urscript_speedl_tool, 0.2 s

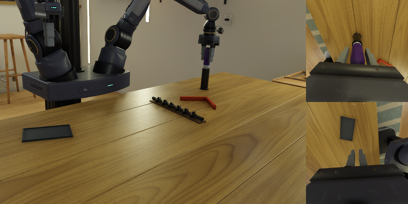R -324 116 950, 0 100 0, -60 0 80, 11. L 294 233 1538, 0 100 -1, 54 -1 -84, 48. Base. Camera 397, 1 30 95, 100 -5 0

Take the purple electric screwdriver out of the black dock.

speedl(in_tool([0.000, 0.000, 0.000, 0.00, 0.00, 0.00]), a=5) # right
rq_move(229) # right
speedl(in_tool([0.000, 0.000, 0.000, 0.00, 0.00, 0.00]), a=5) # left
rq_move(235) # left
set_base([0.000, 0.000, 0.00])
